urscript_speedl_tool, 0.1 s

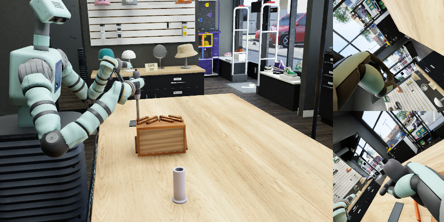R -149 233 1360, -34 -5 94, 94 5 34, 0, tips 11 48 97, 18 24 95, 5 36 64. L -246 253 1891, -17 18 97, -99 0 -17, 0, tips 15 -34 90, 16 -43 91, 5 -36 59. Base. Camera 543, -1 27 96, 100 3 0

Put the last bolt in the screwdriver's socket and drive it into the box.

speedl(in_tool([0.000, 0.000, 0.000, 0.00, 0.00, 0.00]), a=5) # right
rq_move(255) # right
set_thumb([0.000, 0.000, 0.000]) # right
set_index([0.000, 0.000, 0.000]) # right
set_middle([0.000, 0.000, 0.000]) # right
speedl(in_tool([0.000, 0.000, 0.000, 0.00, 0.00, 0.00]), a=5) # left
rq_move(255) # left
set_thumb([0.000, 0.000, 0.000]) # left
set_index([0.000, 0.000, 0.000]) # left
set_middle([0.000, 0.000, 0.000]) # left
set_base([0.000, 0.000, 0.00])
